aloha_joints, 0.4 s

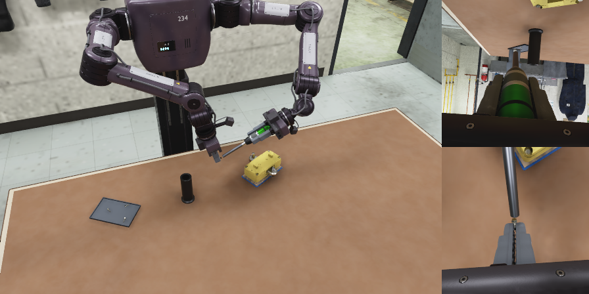R joints 92 12 -114 92 -52 4 -99, 443 58 865, 0 25 -97, 100 0 0, 2. L joints 87 71 -120 98 -20 50 42, 445 195 929, 0 -90 -44, 100 0 0, 29. Torso joints 751. Base. Camera 1359 -214 1736, -72 23 -65, 31 95 -1
[1.520, 1.241, -2.090, 1.709, -0.357, 0.873, 0.734, 0.27, 1.608, 0.207, -1.988, 1.608, -0.903, 0.063, -1.732, 0.02, 0.751, 0.000, 0.000, 0.000]

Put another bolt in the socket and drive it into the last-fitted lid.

[1.505, 1.236, -2.087, 1.710, -0.344, 0.865, 0.735, 0.00, 1.608, 0.207, -1.988, 1.609, -0.903, 0.063, -1.732, 0.00, 0.751, 0.000, 0.000, 0.000]
